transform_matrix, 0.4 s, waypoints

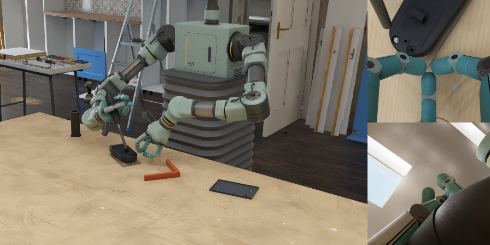R 516 -43 240, 15 86 48, -99 16 1, 24, tips 0 27 135, 12 12 155, -13 7 154. L 472 5 42, 25 -54 -80, -81 -57 13, 7, tips 0 12 133, 10 -6 133, -10 -6 133. Base. Camera 1760 1157 689, -77 -57 -29, -60 80 3
right matrix: 0.070 -0.987 0.145 0.516 0.479 0.161 0.863 -0.043 -0.875 0.009 0.484 0.240; gripper: 0.024; thumb: 0.000 0.027 0.135; index: 0.012 0.012 0.155; middle: -0.013 0.007 0.154
left matrix: 0.525 -0.814 0.247 0.472 -0.620 -0.565 -0.544 0.005 0.583 0.132 -0.802 0.042; gripper: 0.007; thumb: 0.000 0.012 0.133; index: 0.010 -0.006 0.133; middle: -0.010 -0.006 0.133
base: 0.000 0.000 0.000

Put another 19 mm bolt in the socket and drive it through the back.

right matrix: 0.070 -0.987 0.145 0.516 0.475 0.161 0.865 -0.042 -0.877 0.009 0.480 0.240; gripper: 0.032; thumb: 0.002 0.036 0.127; index: 0.018 0.012 0.155; middle: -0.013 0.003 0.154
left matrix: 0.525 -0.814 0.248 0.472 -0.620 -0.565 -0.544 0.005 0.583 0.132 -0.802 0.042
